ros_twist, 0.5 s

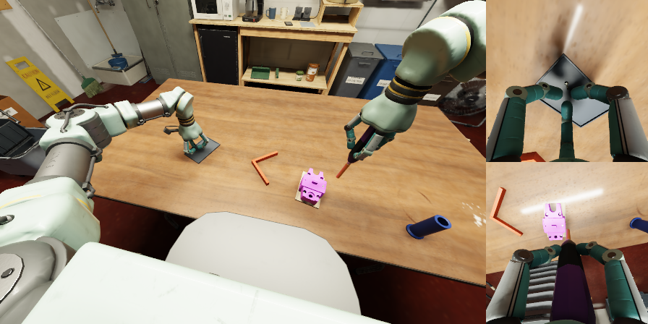R 460 -220 251, 0 0 -100, -70 -72 0, 26, tips 0 -18 145, 20 12 146, -18 10 145. L 559 341 25, 0 0 -100, 63 78 0, 15, tips 0 16 133, 14 -8 132, -14 -8 132. Base. Camera 101 17 568, 61 14 -78, 22 -98 0

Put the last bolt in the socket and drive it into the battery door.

right_twist: {linear: {x: 0.000, y: 0.000, z: 0.000}, angular: {x: 0.00, y: 0.00, z: 0.00}}
right_gripper: {position: 0.010}
right_thumb: {thumb_x: 0.000, thumb_y: 0.000, thumb_z: -0.002}
right_index: {index_x: 0.000, index_y: 0.000, index_z: 0.000}
right_middle: {middle_x: 0.000, middle_y: 0.000, middle_z: 0.000}
left_twist: {linear: {x: 0.003, y: 0.000, z: -0.025}, angular: {x: 0.00, y: -0.01, z: 0.30}}
left_gripper: {position: 0.015}
left_thumb: {thumb_x: 0.000, thumb_y: 0.000, thumb_z: 0.000}
left_index: {index_x: 0.000, index_y: 0.000, index_z: 0.000}
left_middle: {middle_x: 0.000, middle_y: 0.000, middle_z: 0.000}
cmd_vel: {linear: {x: 0.000, y: 0.000}, angular: {z: 0.000}}
